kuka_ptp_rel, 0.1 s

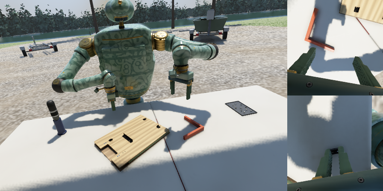R joints 61 32 -87 132 95 -121 -144, 289 -93 40, 0 -1 -100, -97 -23 0, 15. L joints 75 60 -62 115 127 -126 -131, 450 300 183, 0 0 -100, -73 -69 0, 81. Torso joints 281. Base. Camera 1155 159 534, -90 -5 -44, -2 100 -9

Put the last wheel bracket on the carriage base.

R: PTP_REL {A1 0.25, A2 -0.56, A3 -0.16, A4 -0.40, A5 0.36, A6 -0.24, A7 0.37}
R: GRIP(0.2)
L: PTP_REL {A1 -0.46, A2 0.28, A3 0.35, A4 -0.32, A5 -0.27, A6 0.33, A7 -0.85}
SET_base({forward 2.5, left 6.4, turn_left 0.76})
